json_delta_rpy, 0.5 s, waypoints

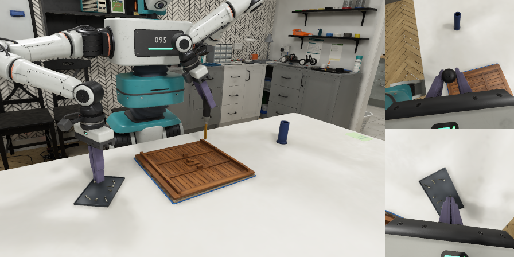R 372 -308 30, 1 1 -100, -93 -36 -1, 2. L 277 150 188, 4 49 -87, 100 -9 0, 34. Base. Camera 1107 -431 457, -80 49 -35, 51 86 3

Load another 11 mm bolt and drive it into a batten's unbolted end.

{"right": {"position": {"x": 10.1, "y": 31.8, "z": 20.7}, "rotation": {"roll": 11.0, "pitch": -7.5, "yaw": 25.0}, "grip": 0.00}, "left": {"position": {"x": 0.4, "y": -0.1, "z": -9.1}, "rotation": {"roll": 0.2, "pitch": -0.4, "yaw": 0.0}, "grip": 0.00}}
